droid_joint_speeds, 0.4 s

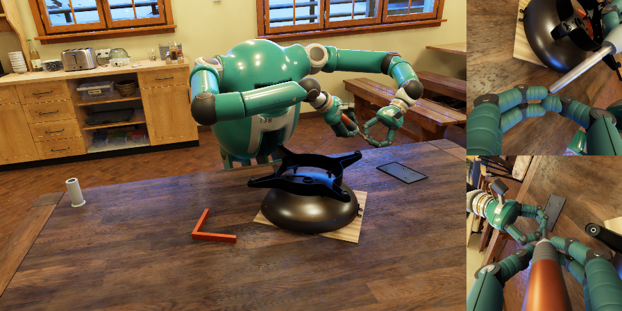R joints 91 44 -64 106 95 -47 140, 446 115 219, 0 76 -65, 42 -59 -69, 18, tips 0 -19 146, 12 16 146, -12 17 146. L joints 53 80 -42 107 -57 58 -107, 441 202 136, 0 -72 -69, -64 -53 55, 0, tips 0 5 128, 12 -4 130, -12 -5 129. Torso joints 443. Base. Camera 1248 -638 614, -85 34 -41, 41 91 -8

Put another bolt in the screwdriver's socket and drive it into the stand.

[0.00, 0.01, 0.01, 0.01, 0.01, 0.00, 0.00, 0.98, 0.000, 0.000, 0.000, 0.000, 0.000, 0.000, 0.000, 0.000, 0.000, 0.00, 0.00, 0.00, 0.00, 0.00, 0.00, 0.00, 1.00, 0.000, 0.000, 0.000, 0.000, 0.000, 0.000, 0.000, 0.003, -0.002, 0.000, 0.000, 0.000, 0.000]
